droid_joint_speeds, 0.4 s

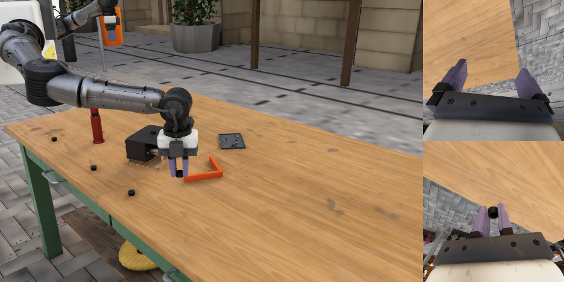R joints 65 72 -71 56 86 -82 88, 476 -701 919, 0 1 -100, 97 -25 0, 19. L joints -12 81 36 129 98 -114 37, 313 455 1112, 0 0 -100, 0 100 0, 94. Torso joints 334. Base. Camera 372 -1562 1363, 20 90 -39, 98 -22 -2

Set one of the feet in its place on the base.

[-0.25, -0.06, 0.34, -0.05, -0.13, -0.03, -0.03, 1.00, 0.02, -0.07, -0.07, 0.02, -0.08, 0.00, -0.02, 0.00, 0.068, 0.000, 0.000, 0.000]
